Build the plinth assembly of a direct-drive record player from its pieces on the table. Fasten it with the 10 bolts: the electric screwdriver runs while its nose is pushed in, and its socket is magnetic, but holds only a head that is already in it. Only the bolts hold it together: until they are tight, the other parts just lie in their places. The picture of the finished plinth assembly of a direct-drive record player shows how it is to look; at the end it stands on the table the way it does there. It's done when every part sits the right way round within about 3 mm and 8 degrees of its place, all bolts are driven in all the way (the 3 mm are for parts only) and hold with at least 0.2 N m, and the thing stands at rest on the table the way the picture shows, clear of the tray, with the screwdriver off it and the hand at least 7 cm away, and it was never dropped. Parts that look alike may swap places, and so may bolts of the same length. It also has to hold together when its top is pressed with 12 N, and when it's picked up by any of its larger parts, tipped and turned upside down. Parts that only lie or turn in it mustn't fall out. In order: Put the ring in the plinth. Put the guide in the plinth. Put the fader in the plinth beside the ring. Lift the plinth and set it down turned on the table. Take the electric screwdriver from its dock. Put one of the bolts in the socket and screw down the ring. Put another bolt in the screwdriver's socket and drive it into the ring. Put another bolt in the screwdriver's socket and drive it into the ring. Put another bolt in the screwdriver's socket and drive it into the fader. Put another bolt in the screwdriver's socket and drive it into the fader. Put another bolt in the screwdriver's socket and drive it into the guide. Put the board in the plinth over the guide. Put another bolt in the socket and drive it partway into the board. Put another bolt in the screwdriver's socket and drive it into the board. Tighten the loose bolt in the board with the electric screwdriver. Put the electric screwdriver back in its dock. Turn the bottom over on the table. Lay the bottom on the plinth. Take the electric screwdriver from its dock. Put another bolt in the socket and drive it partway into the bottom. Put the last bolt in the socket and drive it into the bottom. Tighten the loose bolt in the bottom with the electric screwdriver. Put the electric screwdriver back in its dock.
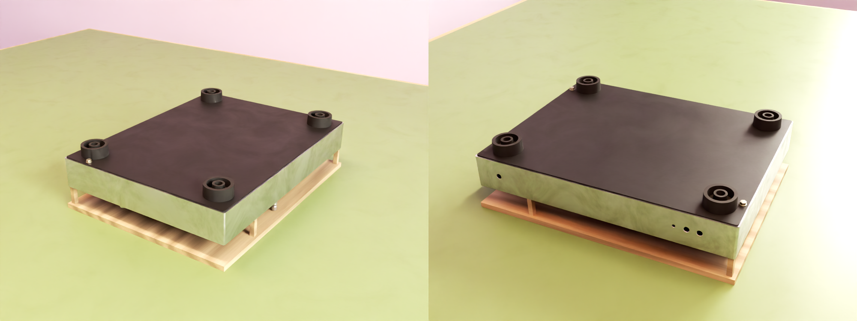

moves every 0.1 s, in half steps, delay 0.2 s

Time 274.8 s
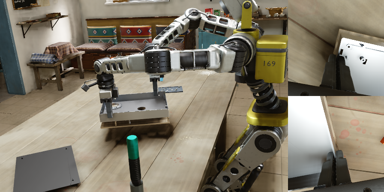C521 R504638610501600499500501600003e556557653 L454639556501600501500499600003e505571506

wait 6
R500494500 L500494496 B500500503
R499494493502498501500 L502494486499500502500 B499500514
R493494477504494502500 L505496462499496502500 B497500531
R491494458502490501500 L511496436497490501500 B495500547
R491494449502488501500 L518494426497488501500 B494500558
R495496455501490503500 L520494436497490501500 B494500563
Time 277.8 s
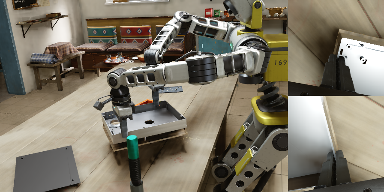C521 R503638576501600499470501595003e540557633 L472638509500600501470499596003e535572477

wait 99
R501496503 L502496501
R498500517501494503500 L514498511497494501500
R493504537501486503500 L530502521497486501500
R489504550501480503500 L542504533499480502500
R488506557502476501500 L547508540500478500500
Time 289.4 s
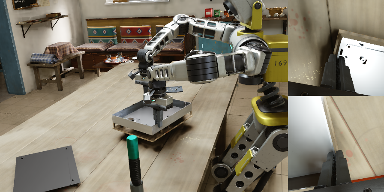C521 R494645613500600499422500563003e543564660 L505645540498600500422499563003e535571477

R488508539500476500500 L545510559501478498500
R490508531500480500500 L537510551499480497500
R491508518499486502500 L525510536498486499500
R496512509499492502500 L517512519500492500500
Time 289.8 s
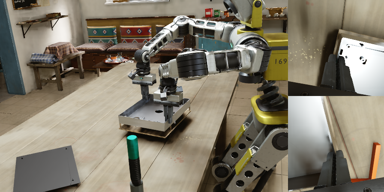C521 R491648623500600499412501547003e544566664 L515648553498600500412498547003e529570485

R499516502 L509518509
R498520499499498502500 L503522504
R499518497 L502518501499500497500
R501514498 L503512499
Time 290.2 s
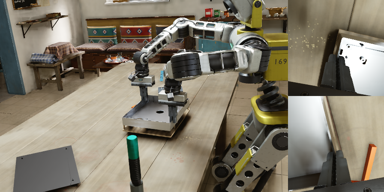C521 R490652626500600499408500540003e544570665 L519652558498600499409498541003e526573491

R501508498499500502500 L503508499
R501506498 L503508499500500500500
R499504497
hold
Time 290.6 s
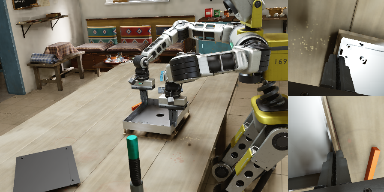C521 R490655626500600499408501540003e544572665 L520656558498600499408499540003e525575491

R500496500
hold
R500496500
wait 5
L502498501501500498500
hold
hold
hold
hold
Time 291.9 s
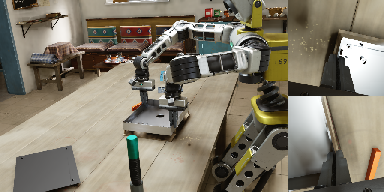C521 R490656626500600499408501540003e543572664 L520656558498600499408498540003e525575491

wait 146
R500500500499500502523 L500500500500500500523
hold
R502500501500500500500
hold
hold
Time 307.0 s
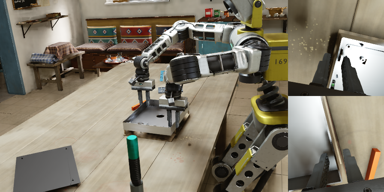C521 R490656626499600498408500540026e544572665 L520656558498600499408498540026e525575491

hold
R500496500 L501494498
R500478500 L501476498
R505462509500500500511 L497458492
R515462538 L489450468500502500500
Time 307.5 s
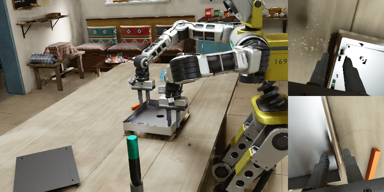C521 R490655626500600499408500540026e544572665 L520655558498600499408499540026e525575491

R528474567500500500520e535472552 L479450443501502498506
R536488582 L472456424501502498500e550480433
R542496587501498498515 L468462414500504500508
R544500592 L469462412500504500500
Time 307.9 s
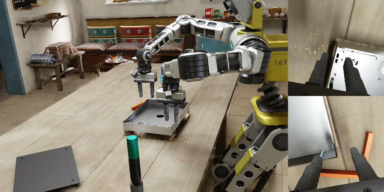C521 R494648636499600499408500540052e548566672 L516645550499600500409499541032e530571483

R545504595501498498513e560508569 L472464411498504499503
R544500592e565518567 L472462411498504499500
R545500591500500500509 L474464412500504500504
R543500591 L471464413500504500500
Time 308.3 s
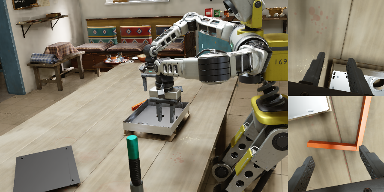C521 R505648658500600499408500538080e564566690 L509635528499600500410499544039e546569466

R542500589503498499500 L468464414498504499500
R542502589e565522540 L468466414498504499500
R539502590501500498506 L469466412500504500505e530500483
R541502591500500500500 L472464411500504500500
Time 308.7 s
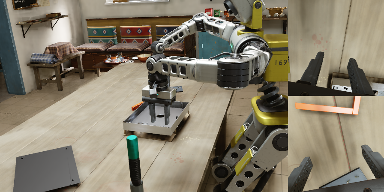C521 R514648677500600500407500538089e578569700 L502628509499600500412499547043e556572460

R540500588 L470464410498504499500
R539502581 L469466412498504499500
R530504563 L468466414500504500500
R517510535 L471464413500504500500
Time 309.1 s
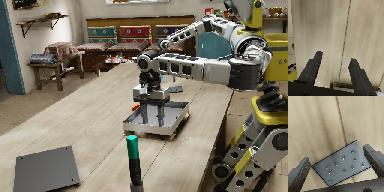C521 R523649696499600499407500538095e591572706 L496620489500600501413500550048e560572457

R504514511 L473462414498504499504
L471460413498504499500
L469462412498504499500
R500500500 L469464412498504499500e473476518
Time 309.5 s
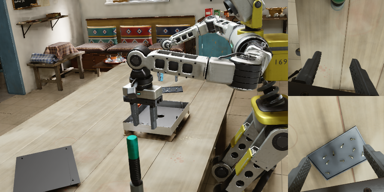C521 R525651701500600500407500537095e593573706 L490611470501600501415500552052e559570458

L471470417497504501500
L475480432499504502500
L481494451
L489506477
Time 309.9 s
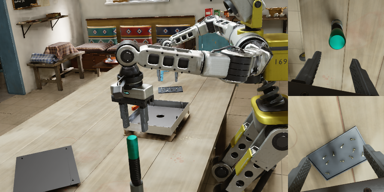C521 R525651701500600500407500538095e593573706 L484605453501600502416500555052e553566462

L496512494
hold
hold
hold
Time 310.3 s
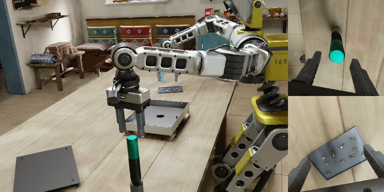C521 R525651701500600500407500538095e593573706 L483606450501600501417500555052e551566463

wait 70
L498504499
R500500500500508500500 L497518501498498499500
R500500500500518500491 L497536501497498501500
R501502498500528500500 L498554499
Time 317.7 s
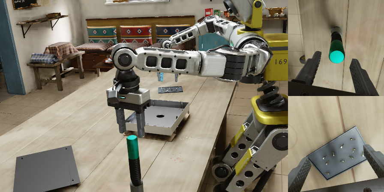C521 R525651701500600500407500538095e593573706 L482607450501600501417500555052e551566463

R501504498500534500493 L499564497
R502504501500536500500 L498568499
R502504501500536500494 L499560502
R503504499498536499500 L500548500
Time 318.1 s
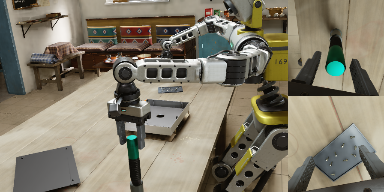C521 R525651701500600500418500557080e593573706 L482619450500600500416500554052e553571462

R503504499498538499494 L500534500
R502504501500538500500 L500520500
R502504501500536500493e505510503 L502510501500500500460
R502502501500536500500 L500504500500500500460
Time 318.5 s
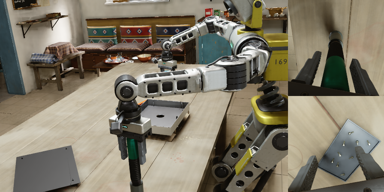C521 R526652701500600499438501578068e594574706 L482629450500600500416500554052e553573461

R502504501500538500494 L500502500500500500462
R500504500500538500500
R502502501498536499494
R502502501498536499500
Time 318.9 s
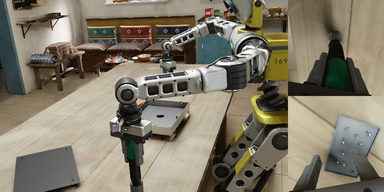C521 R526653701500600499462501592055e594575707 L482630450500600500416501554032e553573461

R502504501500538500494
R502504501500538500500
R502504501498536499494
R502504501498536499500
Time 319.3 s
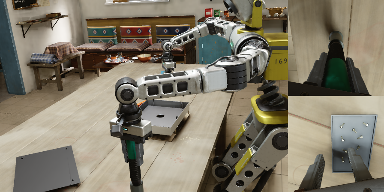C521 R526653701500600499489501599043e595576707 L482630450500600500416501554032e553573461

R502504501500536500494
R502504501500536500500
R500504500500538500496
R500504500498538499500
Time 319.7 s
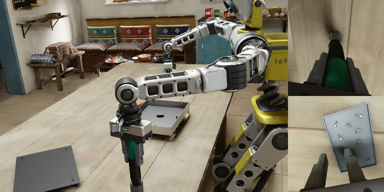C521 R527654701499600498517502599031e595576707 L482630450500600500416501554032e553573461

R502504501498536499495e500494500
R504504502498536499500
R502504501500538500497
R502504501500538500500
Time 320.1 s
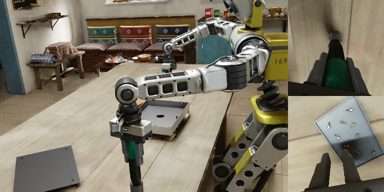C521 R527655701499600497544503590022e595576707 L482630450501600500416501554032e553572461

R501502498498536499496
R503502499498536499500
R502504501499536497500
R502504501499538497500
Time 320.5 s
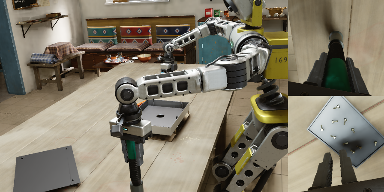C521 R527656701499600497565503576015e596576707 L482630450501600500416501554032e553572461

R500504500500538500500
R502502501500536500500
R502502501498536499500
R502504501498536499500
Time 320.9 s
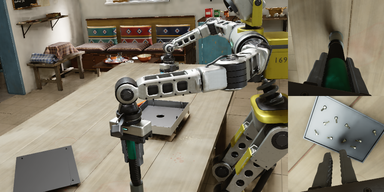C521 R528657702499600497584503555015e596576707 L482630450501600500416501554032e553572461

R502504501499538497500
R502504501499538497500
R501504503498536499494
R501504503498536499500e500494500
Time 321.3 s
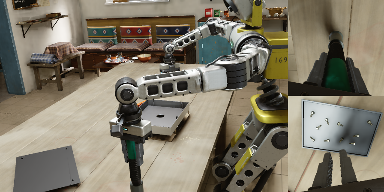C521 R528657702499600496597502526015e596577707 L482630450501600500416501554032e553572461

R502504501498538499500 Le500506500
R502504501500538500500e500498500
R502504501501536498500 Le502506501
R500502500498536499500e496494498
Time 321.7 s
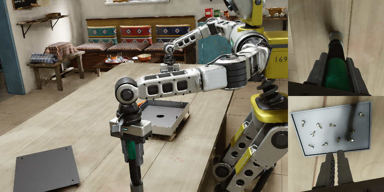C521 R528658702498600495600502501007e597577707 L482630450501600500416501554032e553572461

R504506502498536499500 Le500506500
R499502502498536499500e498492499
R502510501499530497500 Le500508500
R498512499500516500500e492496498
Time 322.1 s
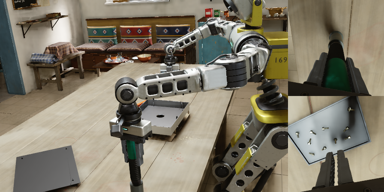C521 R529659703498600495596501470007e597577707 L482630450500600500416501554032e553572461

R502518501500506500500 Le500506500
R498508499500502500500e494494499
Le500508500
Re496494498
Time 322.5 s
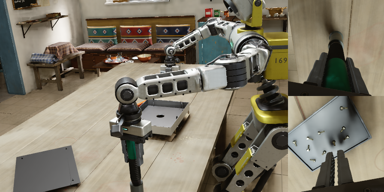C521 R529661703497600495592501460007e597578707 L482630450501600500416501554032e553572461

Le500506500
Re498492499
hold
hold
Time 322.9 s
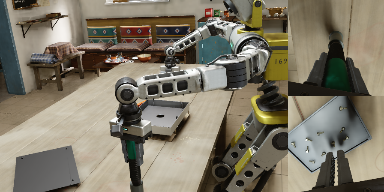C521 R529662703498600495591500460007e596578707 L482630450500600500416501554032e553572461

hold
hold
hold
hold
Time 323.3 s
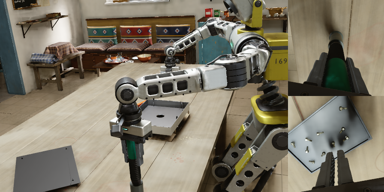C521 R529662703498600495591500460007e596577707 L482630450500600499416501554032e553572461

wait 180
R499504502
R501510503500504500500
R500514504500506500500
R500514504500506500500
R501512503500504500500
R502510501
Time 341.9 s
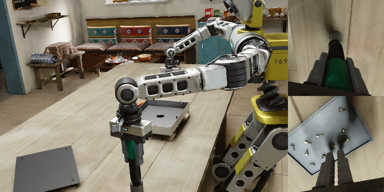C521 R529664703498600495590500457007e595578707 L482630450500600499416501554032e553572461

R500508500
R498508499
R498508499
R500506500
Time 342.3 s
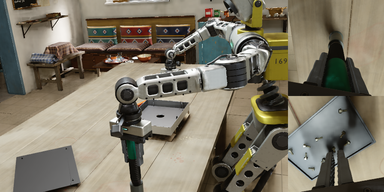C521 R529666703498600495590500456007e595578707 L482630450500600499416501554032e553572461

R500504500
hold
hold
R500500500500500500493
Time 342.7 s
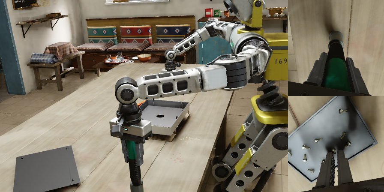C521 R529667703498600495590500456007e594579707 L482630450500600499416501554032e553572461

hold
hold
hold
hold
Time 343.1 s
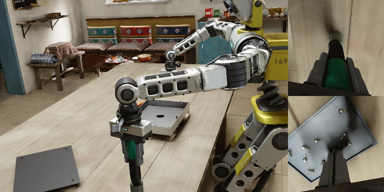C521 R529667703498600495590500456002e594579707 L482630450500600499416501554032e553572461

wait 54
R498496499 L500496500
R499478497500498500500 L500478500
R500466491498492504500 L499454502
R498470481495480506500 L501428503
R497484470490470506500 L501418503
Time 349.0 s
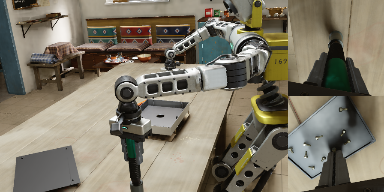C521 R529664703497600495590500457002e595578707 L482627450500600500416501554032e553571461

R492490465489466508500 L500414500
R492490465490466511500 L499416506
R492490465490466511500 L504424524500502500500
R493490463489466510500 L508438548500506500500
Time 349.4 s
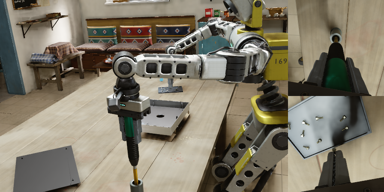C521 R527660695493599487598505481002e598578707 L482608451500600500416500554032e552565463

R493490463489466510500 L513460575500508500500
R495490464490466511500 L518478591500510500500
R495490464492466512500 L518484595500512500500e512494494
R494490466491466514500 L518486595503512499500
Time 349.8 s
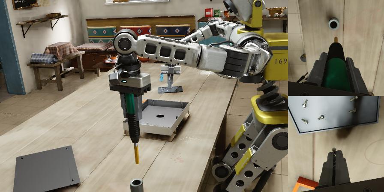C521 R526658687490597477599512506002e599578708 L485598465500600499419500559032e554564462

R494492466491466514500 L518486597503512499500
R494492466491466514500 L520488596500510500500
R494490466491466514500 L520488596500510500500
R494490466492468516500 L518488595503512499500
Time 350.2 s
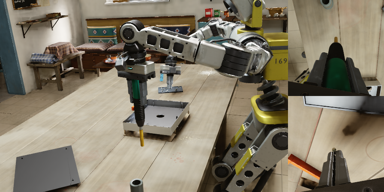C521 R525656680487594468592523530002e599579708 L489596486500600499425500566032e554562463

R495488464492468516500 L518488597501512498500e480478519
R495488464492468516500 L519488598500512500500
R492490465491468518500 L519484598500510500500
R492490465492468521500 L518484595503510499500
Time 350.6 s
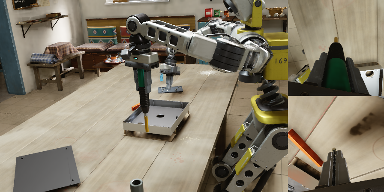C521 R524654673485591460581534548002e599579708 L492593504500600499430501571032e551559465

R495488464492468521500 L517484595502512501500e472472535
R497488465493470519500 L517486593500512500500
R494488466492470521500 L517484593500510500500
R492490465494470522500 L517486595500512500500
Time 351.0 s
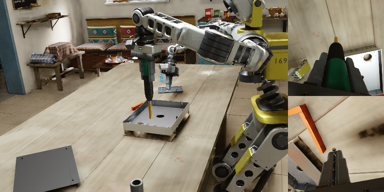C521 R522651665483586451561548563002e598580707 L497591525500600500436500577032e545554472

R494488466494472522500 L517484595500512500500
R495488464493472523500 L517484595500510500500e471470561
R497488465493472523500e496498500 L518484595502510501500
R496488467495472524500 L519484594502512501500
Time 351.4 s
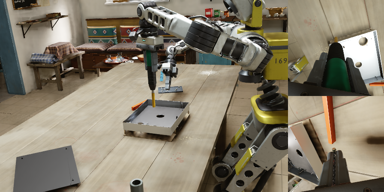C521 R521648657481580442534560572002e597581707 L501587548500600499444501583032e536547487

R494486466494474526500 L517484593500512500500
R497488465494474526500 L517486595500510500500
R494490466494474526500 L517486599500512500500
R492488465496474527500 L518486597500512500500
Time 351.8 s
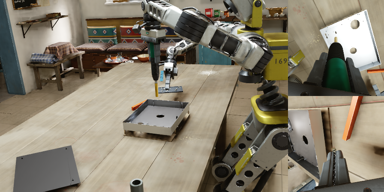C521 R520646650479574436510567574002e596581707 L504585566500600499450501587032e532543498

R494488466495476529500 L516486596502512501500
R495488469495476529500 L516486592502510501500
R496488467495476529500 L515486585500510500500
R495486464495478529500 L511488570500508500500
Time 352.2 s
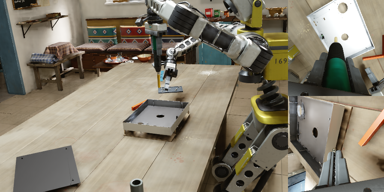C521 R519644643477567429482568571002e595583707 L508582587500600500458500591032e528540517

R495486464495478529500 L508492544
R495488464494478531500 L505494522502502501500
R492488465496480531500 L503496508
R494488466496482531500
